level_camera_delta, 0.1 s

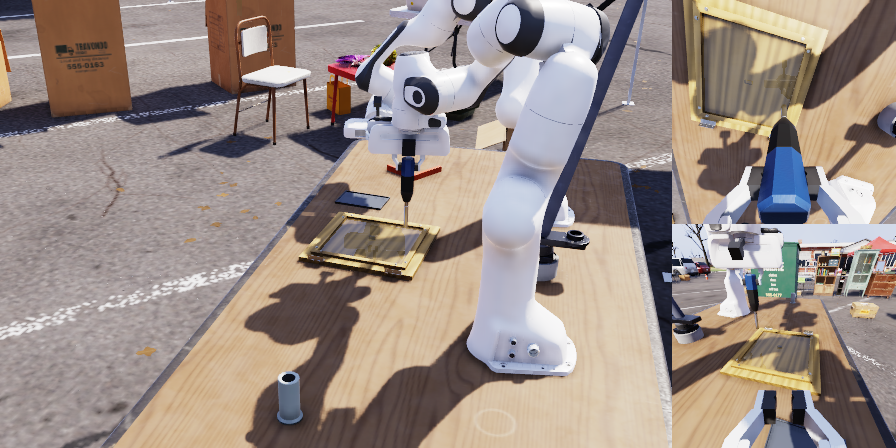R 117 702 2087, -12 14 -98, -99 0 12, 13. L 179 649 1724, 0 100 2, 99 0 -11, 32. Camera 901, 0 43 91, 100 0 0

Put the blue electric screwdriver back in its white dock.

R500500500500500500500 L478489450499500500468
